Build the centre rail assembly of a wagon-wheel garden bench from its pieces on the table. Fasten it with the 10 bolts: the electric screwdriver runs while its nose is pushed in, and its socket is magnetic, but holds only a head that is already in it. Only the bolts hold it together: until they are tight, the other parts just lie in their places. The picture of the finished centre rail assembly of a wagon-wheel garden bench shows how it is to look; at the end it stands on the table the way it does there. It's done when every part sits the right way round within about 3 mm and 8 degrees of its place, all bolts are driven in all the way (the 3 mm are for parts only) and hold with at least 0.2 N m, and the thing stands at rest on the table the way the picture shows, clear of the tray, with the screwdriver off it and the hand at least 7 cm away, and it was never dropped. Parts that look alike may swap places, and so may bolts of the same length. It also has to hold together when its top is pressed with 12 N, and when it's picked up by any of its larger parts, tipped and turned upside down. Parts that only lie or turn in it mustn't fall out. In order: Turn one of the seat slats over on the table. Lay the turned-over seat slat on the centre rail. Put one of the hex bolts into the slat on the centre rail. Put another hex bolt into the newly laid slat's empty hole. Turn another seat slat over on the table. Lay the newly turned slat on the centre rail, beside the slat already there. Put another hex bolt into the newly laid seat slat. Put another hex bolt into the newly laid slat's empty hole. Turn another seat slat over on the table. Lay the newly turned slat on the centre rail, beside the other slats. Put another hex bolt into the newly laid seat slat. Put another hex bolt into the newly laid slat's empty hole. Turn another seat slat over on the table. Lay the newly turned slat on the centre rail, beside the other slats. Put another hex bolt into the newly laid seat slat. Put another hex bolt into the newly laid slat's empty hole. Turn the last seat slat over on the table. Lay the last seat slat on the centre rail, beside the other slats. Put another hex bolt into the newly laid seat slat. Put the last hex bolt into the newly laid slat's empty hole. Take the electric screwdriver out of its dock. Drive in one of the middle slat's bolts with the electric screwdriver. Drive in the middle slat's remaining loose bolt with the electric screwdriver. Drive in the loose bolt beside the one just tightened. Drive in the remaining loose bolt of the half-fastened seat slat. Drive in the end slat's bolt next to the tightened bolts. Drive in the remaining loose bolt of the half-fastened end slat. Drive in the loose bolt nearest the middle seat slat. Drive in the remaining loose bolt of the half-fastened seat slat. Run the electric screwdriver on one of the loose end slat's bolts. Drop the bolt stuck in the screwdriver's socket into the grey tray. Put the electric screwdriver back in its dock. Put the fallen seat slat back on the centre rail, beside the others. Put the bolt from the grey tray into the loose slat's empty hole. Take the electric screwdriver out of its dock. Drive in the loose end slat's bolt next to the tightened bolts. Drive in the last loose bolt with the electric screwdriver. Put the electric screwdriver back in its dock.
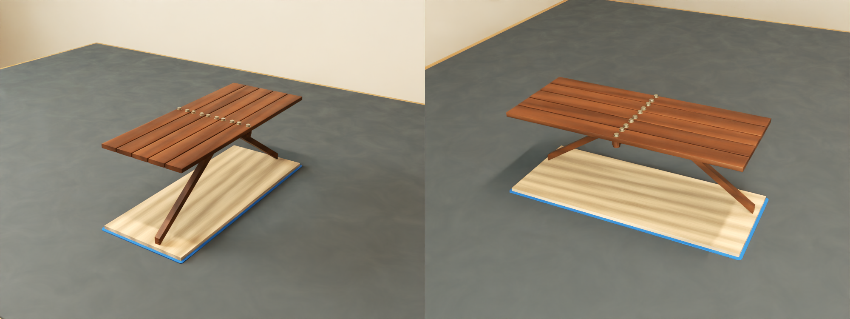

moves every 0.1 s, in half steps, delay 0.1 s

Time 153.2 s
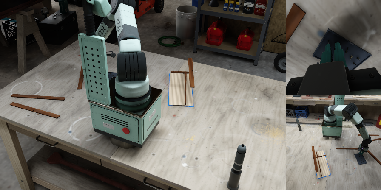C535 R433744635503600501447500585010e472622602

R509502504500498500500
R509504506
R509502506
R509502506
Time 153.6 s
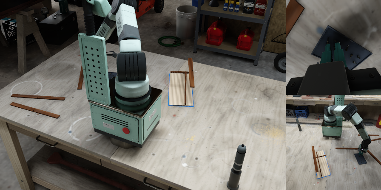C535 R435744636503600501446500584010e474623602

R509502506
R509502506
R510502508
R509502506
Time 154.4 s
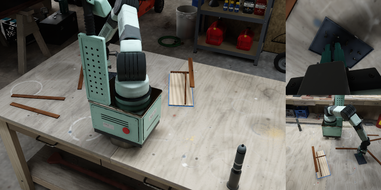C535 R439745638503600501446500584010e476624603

R507506505
R507506505
R505508503
R504510501
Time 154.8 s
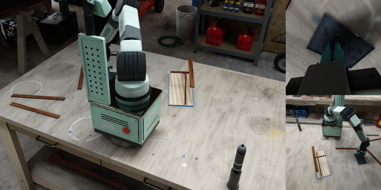C535 R441747639503600501446500584010e478625604

R500510500
R500510502
R500508502
R500506500
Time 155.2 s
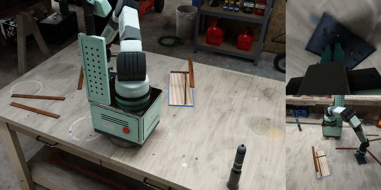C535 R441749640502600501446500584010e478627604

R500504500
R500504500
R500500500
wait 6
R500500500500500500490
hold
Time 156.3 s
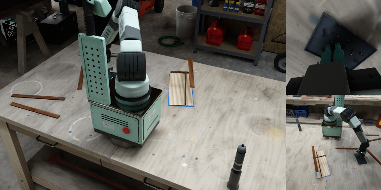C535 R441749640502600501446500584010e477627604

hold
hold
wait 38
R502494500
R502486500
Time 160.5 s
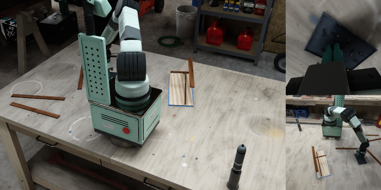C535 R441749640502600501446500584006e477627604

R510472498500504498500
R522456496499510494500
R547446493495522487500
R575446489489534478500
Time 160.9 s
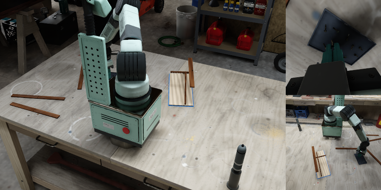C535 R443744639504600501448501586006e478622603

R599450486486542472500
R613452486484548471500
R617454483482548469500
R618454481480546469500
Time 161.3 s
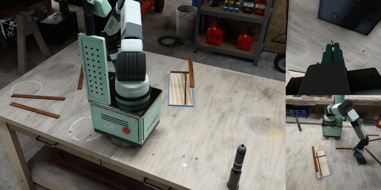C535 R461733637520597490475515596006e482615600

R612456478482540471500
R614458479484536471500
R615458481485532466500
R607460483487528466500
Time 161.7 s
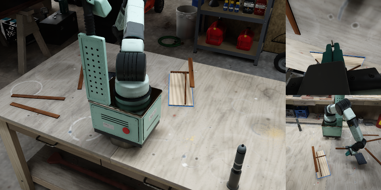C535 R489722632536588467513530594006e488612598

R606460487489526464500
R611456492490522459500
R611456492489518457500
R612456490489518457500
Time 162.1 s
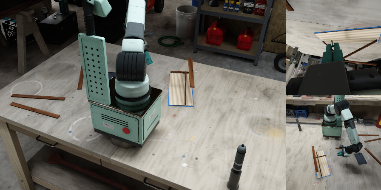C535 R509715630548575455536530588006e490614599

R616460487489518455500
R616464487486516452500
R612472490488514451500
R615476492488512449500
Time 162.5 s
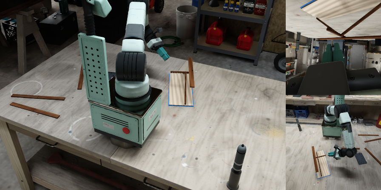C535 R532706628562553443555522580006e491620602

R612486490488512449500
R606500487488514449500
R580520490490510459500
R550542496493506475500
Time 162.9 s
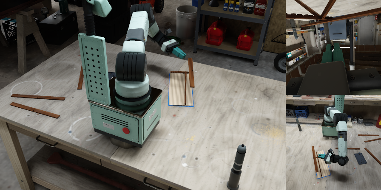C535 R555703626570524432568506573006e496636606

R522546500496502489500
R508532498
R502518500
hold
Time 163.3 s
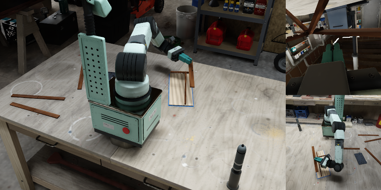C535 R562711625570513430571500571006e499652608

hold
hold
hold
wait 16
R499500496
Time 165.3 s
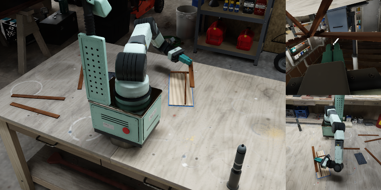C535 R562712625570513430571500571006e499652608

R498500488
R498500478
R498502468
R499504464
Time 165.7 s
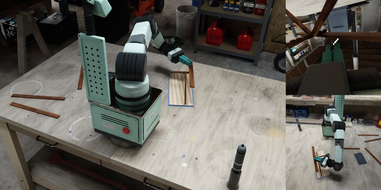C535 R562712622570513430571501571006e499649608

R497506462502502500500
R496504470e505478497
R496502480
R498500490
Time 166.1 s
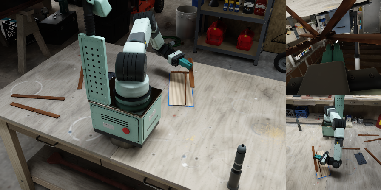C535 R561713615570513430571500570006e499643607

hold
hold
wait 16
R500500500502500500500
hold
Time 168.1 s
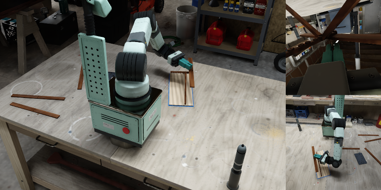C535 R561713614570514429571500570006e499643607

R500498500502500500500
hold
R500500500
hold
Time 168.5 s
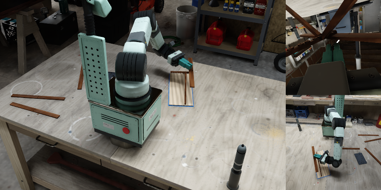C535 R561713614570514430571499570006e499642607

R500504498
R500504498
R500504500
R498504500
hold
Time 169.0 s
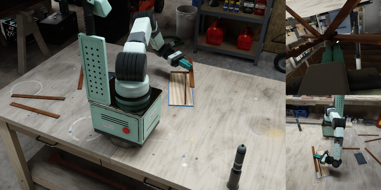C535 R561713614570514430571499570006e499643607

R500502500
R500502500
R500504500
R500504498
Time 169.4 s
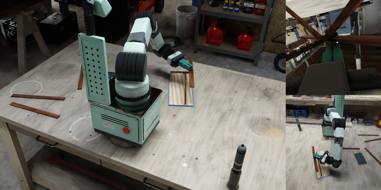C535 R561714614570514430571499570006e499643607

R500506500
R500506500
hold
R500502500
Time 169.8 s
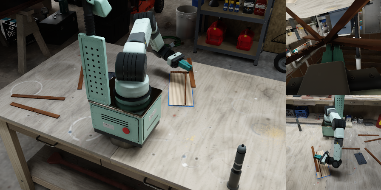C535 R561715614570514430571499570006e499644607

R500502500
R500502500
R500502500
hold
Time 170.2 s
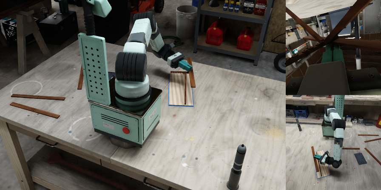C535 R561715614570514430571499570006e499645607

R500502500
R500504500
R500506500
R500500500
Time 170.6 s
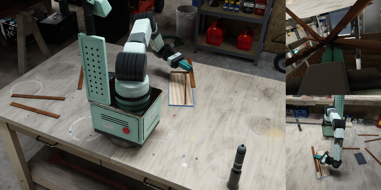C535 R561715614570514430571499570006e499645607

hold
hold
hold
hold
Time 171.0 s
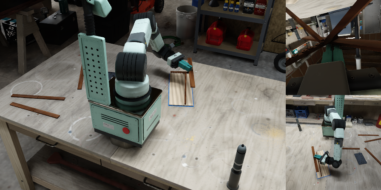C535 R561715614570514430571499570006e499645607

hold
hold
hold
hold
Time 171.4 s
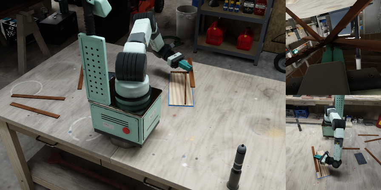C535 R561715614570514430571499570006e499645607

hold
hold
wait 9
R502498500
hold
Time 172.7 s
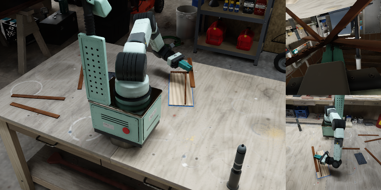C535 R561715614570514430571499570006e499645607

R502498500
hold
R500498502498500500500
R500498502496498501500
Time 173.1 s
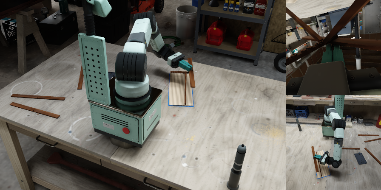C535 R561715614570514430571499570006e499644607

hold
hold
hold
hold
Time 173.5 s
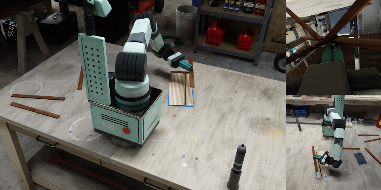C535 R561715614570513430571500571006e498645607

R500502500
hold
R500502500
R500502500
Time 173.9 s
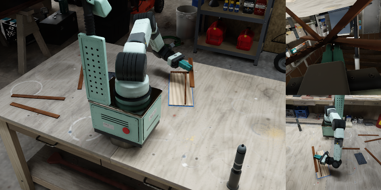C535 R561715614570513430571500571006e499645607

R500504500
hold
hold
R500504498
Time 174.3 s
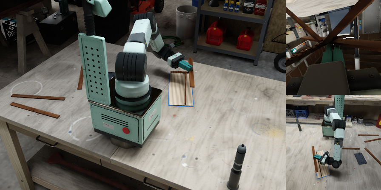C535 R561715614570513430571500571006e499645607

hold
R500500500
hold
hold
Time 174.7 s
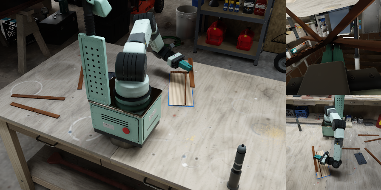C535 R561715614570513430571500571006e498645607

hold
hold
hold
hold
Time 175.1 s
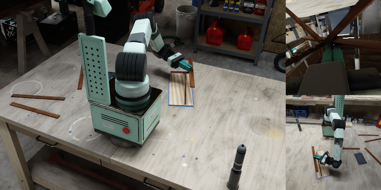C535 R561715614570513430571500571006e499645607

hold
hold
hold
hold
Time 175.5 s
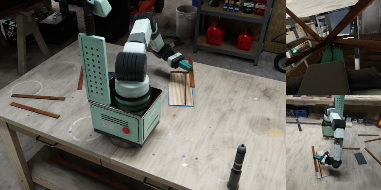C535 R561715614570513430571500571006e499645607

hold
hold
hold
hold
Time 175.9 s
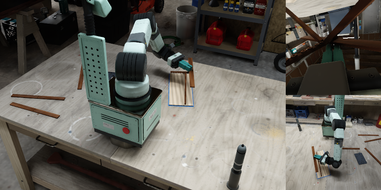C535 R561715614570513430571500571006e499645607

hold
hold
hold
hold
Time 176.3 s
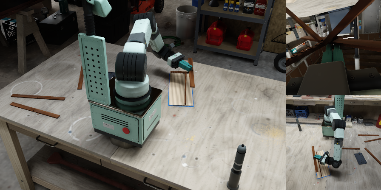C535 R561715614570513430571500571006e499645607

hold
hold
hold
hold
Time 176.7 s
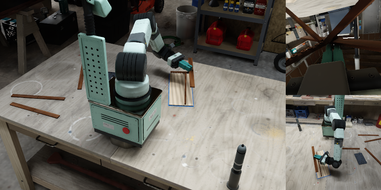C535 R561715614570513430571500571006e499645607

R500498500
hold
hold
hold
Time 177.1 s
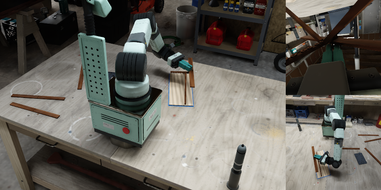C535 R561715614570513430571500571006e499645607

R498500500500502498500
hold
hold
hold
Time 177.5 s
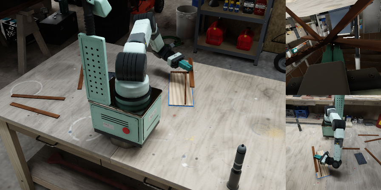C535 R561715614570513429571500570006e499646608

hold
hold
hold
R500502502
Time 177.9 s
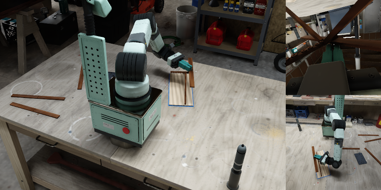C535 R561715614570513429571500570006e498646608

R500504502
R500504500
hold
R500500500
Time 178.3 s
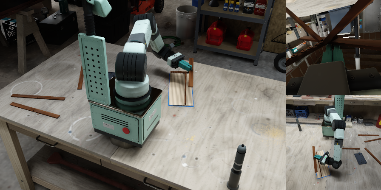C535 R561715615570512429571499570006e499646608

hold
hold
hold
hold
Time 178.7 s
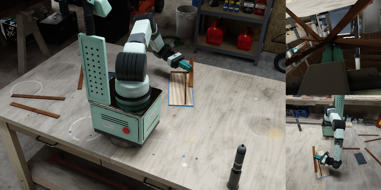C535 R561715615570513429571500570006e499646608

hold
hold
hold
hold
hold
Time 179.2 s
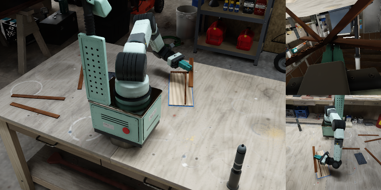C535 R561715615570513429571500570006e499646608

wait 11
R500498498
hold
hold
hold
R500500502500498498500
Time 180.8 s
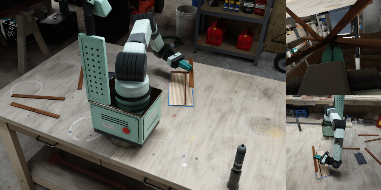C535 R561715614570513429571500570006e498646607

hold
R500500500
hold
hold
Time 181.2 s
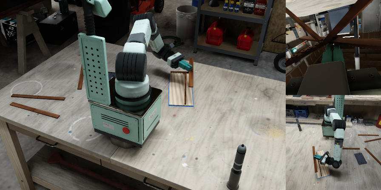C535 R561715614570512430571499571006e498646608

hold
R500502500
R500504498
hold
